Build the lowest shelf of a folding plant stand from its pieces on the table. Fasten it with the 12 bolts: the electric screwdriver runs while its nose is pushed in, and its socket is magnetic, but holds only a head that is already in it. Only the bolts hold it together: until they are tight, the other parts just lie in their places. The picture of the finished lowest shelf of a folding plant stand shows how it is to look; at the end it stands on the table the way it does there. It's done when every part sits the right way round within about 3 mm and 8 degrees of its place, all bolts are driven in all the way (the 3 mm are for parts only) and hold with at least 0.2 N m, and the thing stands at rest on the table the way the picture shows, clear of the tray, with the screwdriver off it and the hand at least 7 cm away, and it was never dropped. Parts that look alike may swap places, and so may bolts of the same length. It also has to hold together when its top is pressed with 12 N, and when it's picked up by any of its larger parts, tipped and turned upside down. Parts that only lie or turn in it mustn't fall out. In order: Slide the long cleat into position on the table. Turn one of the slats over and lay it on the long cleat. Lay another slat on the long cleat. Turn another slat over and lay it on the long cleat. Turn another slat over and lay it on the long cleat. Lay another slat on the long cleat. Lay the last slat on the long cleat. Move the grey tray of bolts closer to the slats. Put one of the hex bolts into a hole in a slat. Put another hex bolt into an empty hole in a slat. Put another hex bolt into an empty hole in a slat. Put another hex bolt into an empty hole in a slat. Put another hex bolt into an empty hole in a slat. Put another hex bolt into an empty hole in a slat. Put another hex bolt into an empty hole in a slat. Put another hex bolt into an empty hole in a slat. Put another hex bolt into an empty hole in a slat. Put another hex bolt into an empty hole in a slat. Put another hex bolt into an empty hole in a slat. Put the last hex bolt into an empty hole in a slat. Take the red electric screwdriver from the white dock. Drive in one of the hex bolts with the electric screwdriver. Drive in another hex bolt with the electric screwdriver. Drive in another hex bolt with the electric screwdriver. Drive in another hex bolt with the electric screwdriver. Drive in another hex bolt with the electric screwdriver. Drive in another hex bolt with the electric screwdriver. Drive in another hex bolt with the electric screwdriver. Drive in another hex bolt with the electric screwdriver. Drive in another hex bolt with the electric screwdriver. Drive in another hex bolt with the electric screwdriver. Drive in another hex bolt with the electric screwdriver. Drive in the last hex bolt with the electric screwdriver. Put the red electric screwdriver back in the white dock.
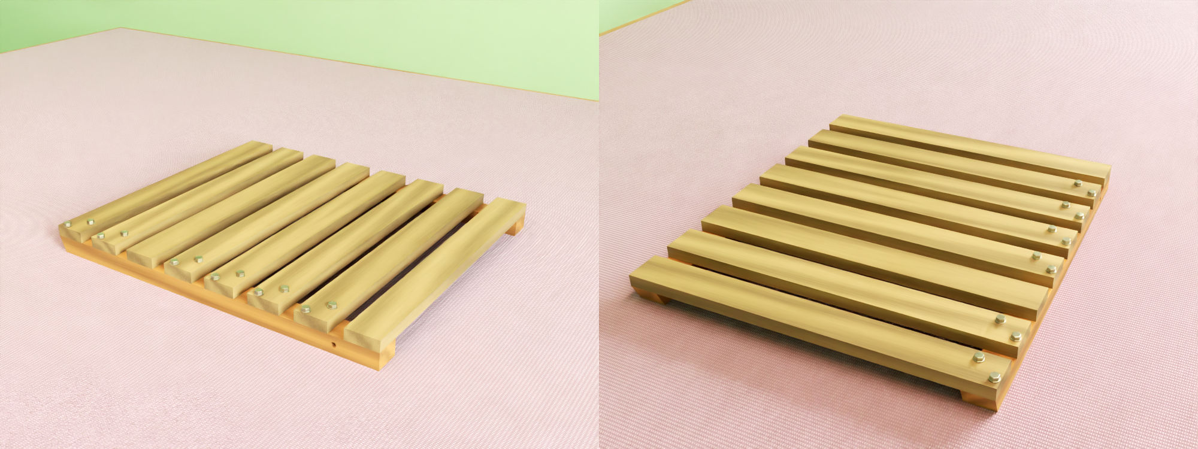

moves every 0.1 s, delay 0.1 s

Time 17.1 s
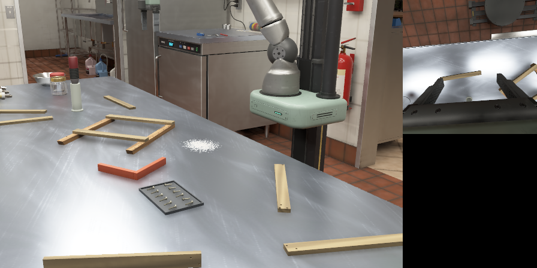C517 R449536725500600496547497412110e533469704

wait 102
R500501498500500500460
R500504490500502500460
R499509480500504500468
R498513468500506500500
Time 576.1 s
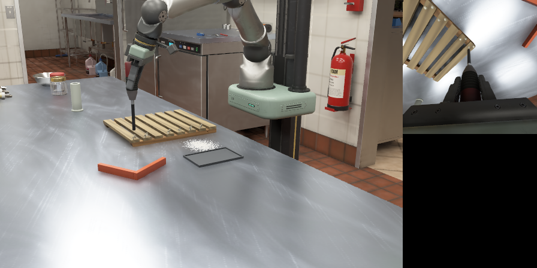C517 R447569582464593502481494402035e525498650

R501505500
R501504500
R501503500
R500503500
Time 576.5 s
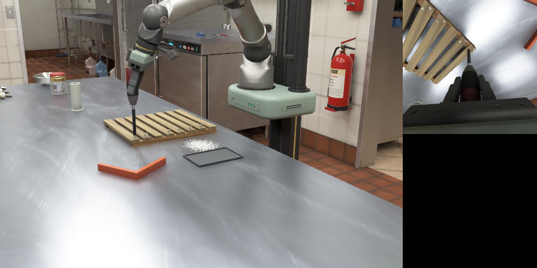C517 R447572582464593501481494402035e526499649

R500503500501500500500
R500503501
R500501501
hold
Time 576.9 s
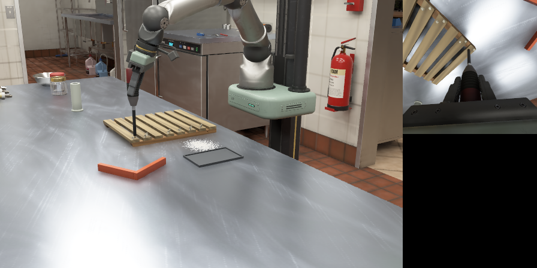C517 R447572582464593502481494402035e526499649

R500503500
hold
R500503500
hold
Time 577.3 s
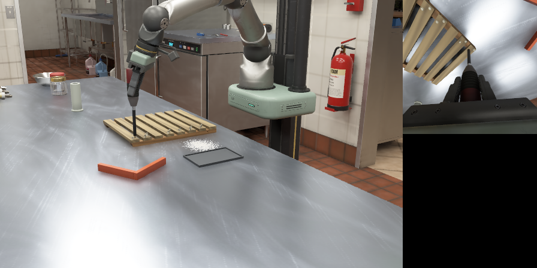C517 R447573582464593501481494402035e526499649

R500504500
R500505500
hold
hold
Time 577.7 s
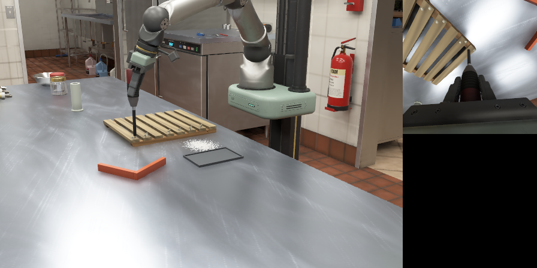C517 R447573582464593502481494402035e526499649

hold
hold
hold
hold
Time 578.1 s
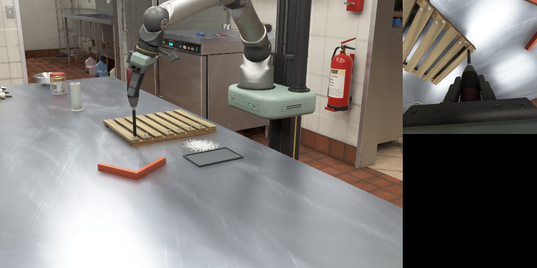C517 R447573582464593502481494402035e526499649

hold
hold
hold
hold
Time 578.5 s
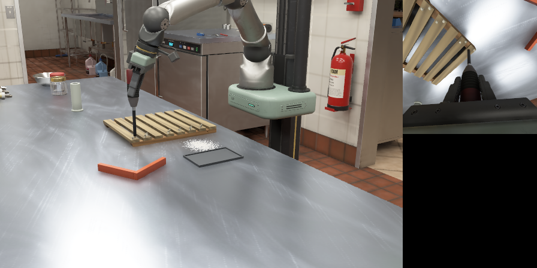C517 R447573582464593502481494402035e526499649

R500504500
R500505500
R500506500
hold
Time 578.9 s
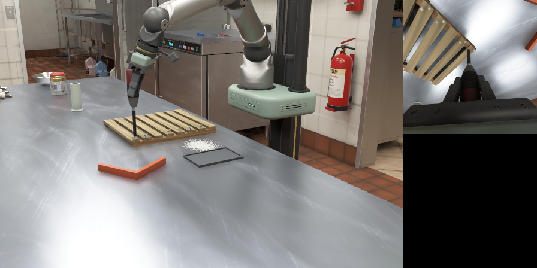C517 R447573582464593502481494402035e526499649

hold
hold
hold
hold
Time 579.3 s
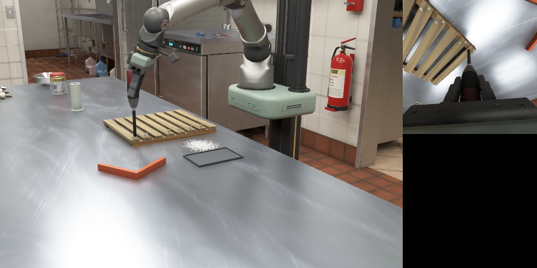C517 R447574582464593502481494402035e526499649

R500505500
hold
hold
R499505500
